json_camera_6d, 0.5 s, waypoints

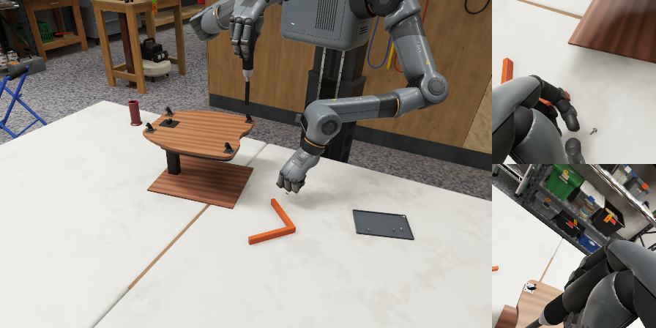R 4 -291 900, -8 88 47, -50 37 -78, 17, tips 10 30 122, 25 65 124, 6 61 124, -14 43 57. L 143 61 1028, 14 62 77, 75 -57 32, 0, tips 17 -34 107, 25 -58 109, 6 -44 75, -13 -40 66. Base. Camera 1406, 2 -84 -54
{"right": {"position": [0.004, -0.291, 0.900], "rotation": [0.862, 0.302, -0.407, -0.500, 0.375, -0.781], "gripper": 0.017, "thumb": [0.010, 0.030, 0.122], "index": [0.025, 0.065, 0.124], "middle": [0.006, 0.061, 0.124], "ring": [-0.014, 0.043, 0.057]}, "left": {"position": [0.143, 0.061, 1.028], "rotation": [-0.641, -0.537, 0.548, 0.755, -0.570, 0.324], "gripper": 0.000, "thumb": [0.017, -0.034, 0.107], "index": [0.025, -0.058, 0.109], "middle": [0.006, -0.044, 0.075], "ring": [-0.013, -0.040, 0.066]}, "base": [0.000, 0.000, 0.000]}

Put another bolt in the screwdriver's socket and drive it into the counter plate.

{"right": {"position": [0.004, -0.292, 0.899], "rotation": [0.862, 0.302, -0.407, -0.500, 0.374, -0.781], "gripper": 0.002, "thumb": [0.018, 0.062, 0.109], "index": [0.024, 0.047, 0.117], "middle": [0.006, 0.046, 0.116], "ring": [-0.013, 0.042, 0.057]}, "left": {"position": [0.143, 0.069, 1.034], "rotation": [-0.834, -0.427, 0.349, 0.548, -0.577, 0.605], "gripper": 0.000, "thumb": [0.017, -0.034, 0.107], "index": [0.025, -0.058, 0.109], "middle": [0.006, -0.044, 0.075], "ring": [-0.013, -0.040, 0.067]}, "base": [0.000, 0.000, 0.000]}
